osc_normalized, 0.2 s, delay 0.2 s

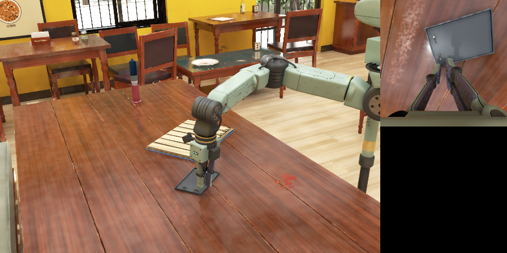R 785 -151 43, 5 -9 -99, -91 -42 0, 11. Base. Camera 1226 836 690, -35 -85 -39, -92 40 -5

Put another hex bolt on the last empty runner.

[0.007, 0.002, -0.011, 0.001, 0.002, -0.010, 0.81, 0.000, 0.000, 0.000]
